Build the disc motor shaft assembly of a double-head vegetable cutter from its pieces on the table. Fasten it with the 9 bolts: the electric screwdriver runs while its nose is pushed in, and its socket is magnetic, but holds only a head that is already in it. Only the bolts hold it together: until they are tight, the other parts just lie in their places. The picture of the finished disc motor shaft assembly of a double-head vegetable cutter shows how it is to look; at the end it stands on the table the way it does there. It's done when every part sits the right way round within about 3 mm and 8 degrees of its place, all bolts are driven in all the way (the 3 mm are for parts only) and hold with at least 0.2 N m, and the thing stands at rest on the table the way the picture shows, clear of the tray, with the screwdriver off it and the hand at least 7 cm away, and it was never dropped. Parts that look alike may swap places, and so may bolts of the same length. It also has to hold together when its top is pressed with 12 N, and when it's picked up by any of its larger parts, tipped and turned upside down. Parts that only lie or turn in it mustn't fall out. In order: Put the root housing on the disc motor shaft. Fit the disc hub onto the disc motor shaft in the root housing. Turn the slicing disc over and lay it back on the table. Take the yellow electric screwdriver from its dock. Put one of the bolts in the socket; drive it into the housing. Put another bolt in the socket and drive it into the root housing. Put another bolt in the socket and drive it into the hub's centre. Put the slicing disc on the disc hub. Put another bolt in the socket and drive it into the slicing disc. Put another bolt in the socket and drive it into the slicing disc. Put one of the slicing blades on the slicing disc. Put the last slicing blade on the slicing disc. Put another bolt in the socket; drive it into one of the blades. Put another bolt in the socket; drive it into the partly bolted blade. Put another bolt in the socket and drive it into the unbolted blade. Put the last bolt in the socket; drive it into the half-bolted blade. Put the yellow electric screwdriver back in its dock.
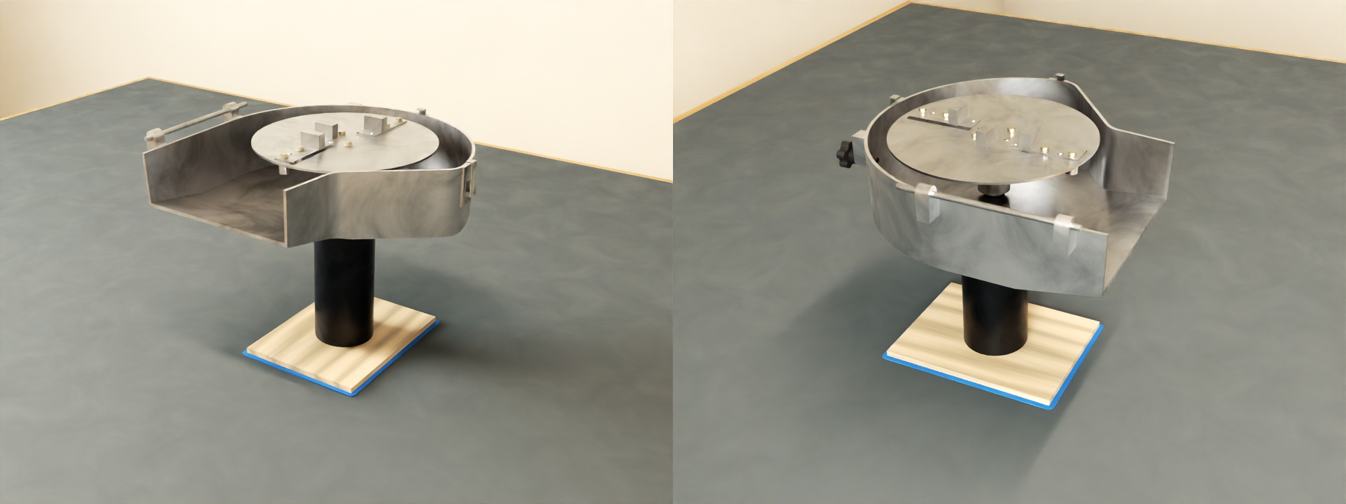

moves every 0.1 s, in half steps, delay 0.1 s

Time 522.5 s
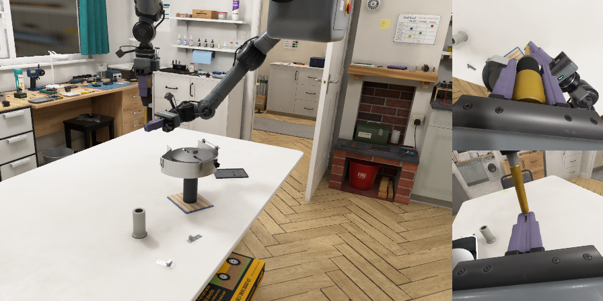C520 R427598579439513422422500562001e523531623 L428568579501600500516500599036e445469514

R500496500499500501500 L500498500
L500496500
hold
hold
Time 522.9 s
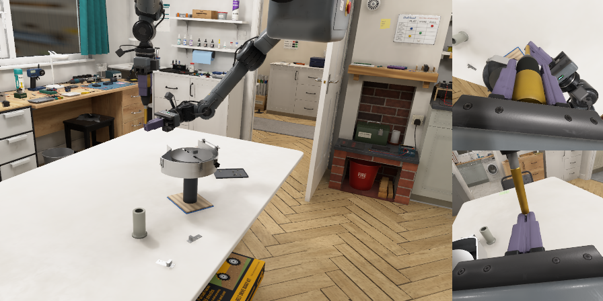C520 R427597579438513422422500562001e524531623 L428568579500600500516500599036e445469514

hold
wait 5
R500498500499500501514
R500498500499500501511
R500498500500500500500
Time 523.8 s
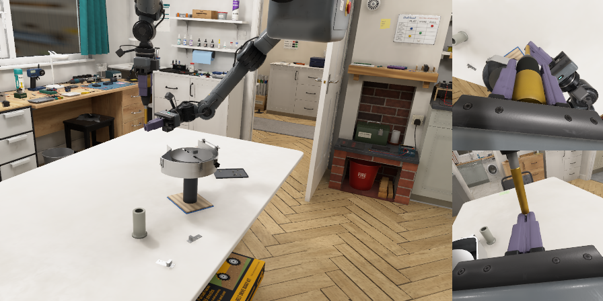C520 R427597579438512422422500562001e524532623 L428568579501600500516500599036e445469514

R499498501
hold
hold
hold
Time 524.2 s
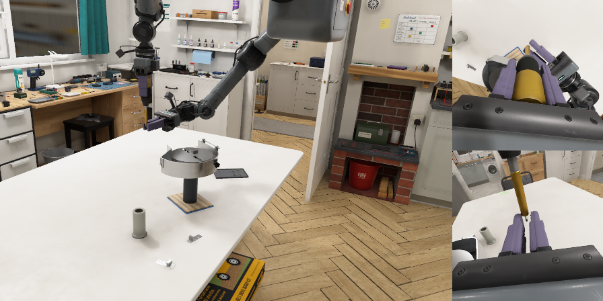C520 R427597579438512422422500562012e524531623 L428568579501600500516500599036e445469514

hold
hold
hold
hold
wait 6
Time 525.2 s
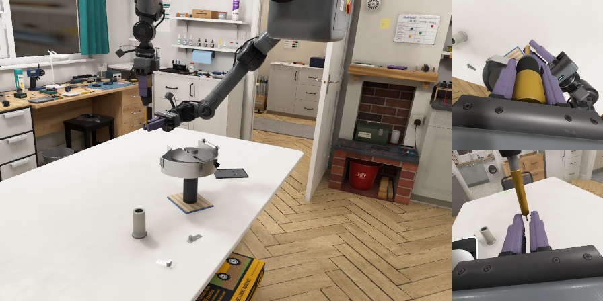C520 R427597579438512422422500562012e524531623 L428568579501600500516500599036e445469514

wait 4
R504500504
R508498512
R517498525500500497500 L500492500
R525496534500502492500 L501484499e499484499
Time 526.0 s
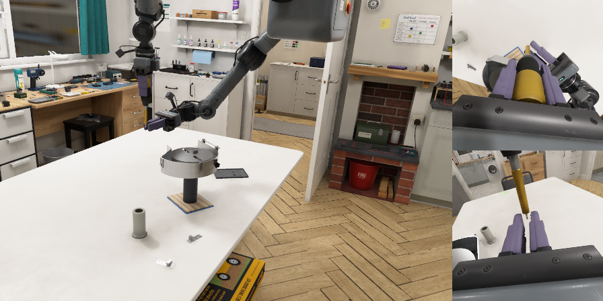C520 R428597580438512422422500562012e524531624 L428568579501600500516500599036e445469514

R533498540500504479500e509452573 L513482496
R537502545498506464500 L526486490e494486484
R545510551497512449500e520426606 L543494483
R544506546498516438500 L555496478e490492471
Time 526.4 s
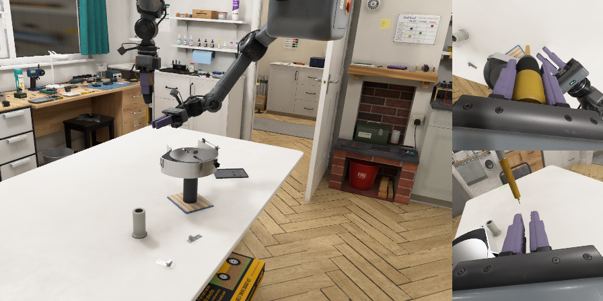C520 R435597589439522424425513564012e526521638 L431565578501600500516500599036e444467512

R550508544498520432500e527422584 L572512470
R546506545499526433500e530434564 L580516469
R548510545501530432500 L585526466e494514481
R547506544502534434500e515444535 L584522468
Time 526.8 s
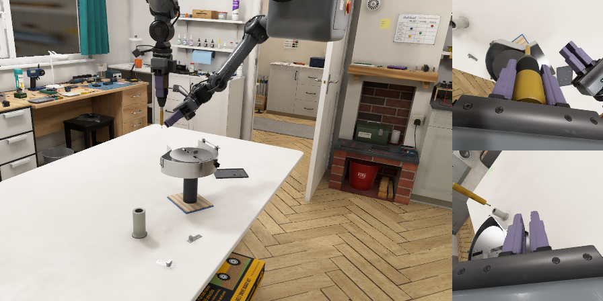C520 R445600599445550433452546575012e533505657 L446567572500600500516500599036e441468505

R544508546505538437500 L581522468e498516491
R553512547506542438500e510460523 L584526465
R544504549509546444500 L571522471e501516501
R547508549513548445500e499472511 L561530472
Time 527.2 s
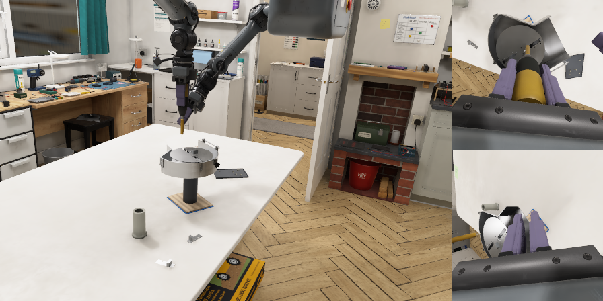C520 R456601610458576450502556583012e536493663 L465573565500600501516499599036e441472503

R544504549516552448500 L543526483e502518509
R548508551518556451500e489484499 L530528489
R547500549521558457500 L516514497
R543502548522558462500 L503512500
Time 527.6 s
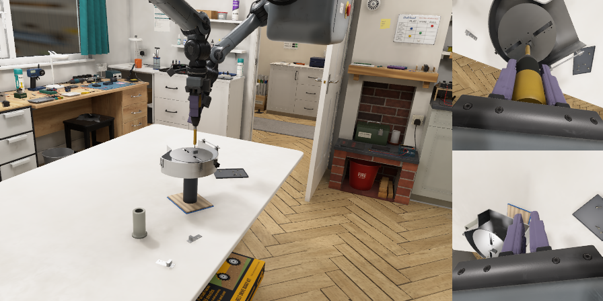C520 R468603621476593473554536576012e536488665 L476579560501600500516500599036e441476505

R542506541523552466500 L501510499
R535502536521544473500
R524500527515532481500
R515502516511522488500
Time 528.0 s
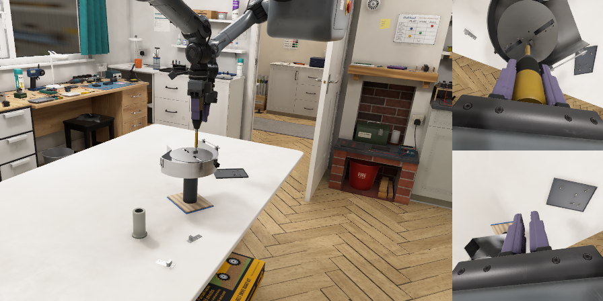C520 R478603631494600495585508552012e532487663 L477581560501600500516500599036e442477505

R507502507
R501502501501504499500
hold
hold
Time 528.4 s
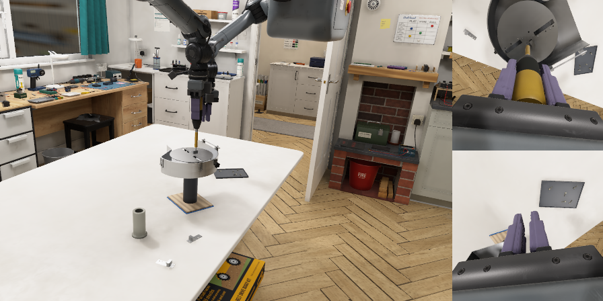C520 R480603634499600500590501543012e530487662 L477581560501600500516499599036e442477505

hold
hold
hold
hold
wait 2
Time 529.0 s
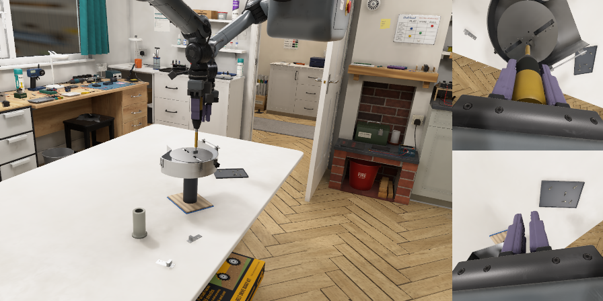C520 R480603634499600500590501543012e530487662 L477581560501600500516499599036e442477505

hold
hold
hold
hold
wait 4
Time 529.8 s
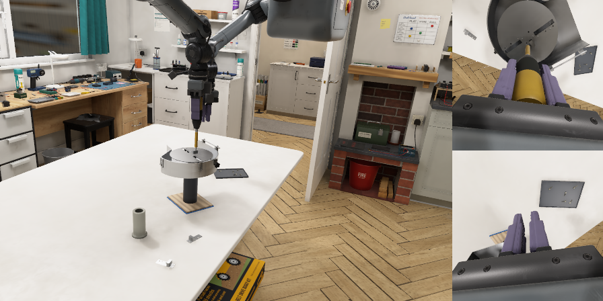C520 R480603634499600500590501543012e530487662 L477581560501600500516500599036e442477505

hold
hold
hold
hold
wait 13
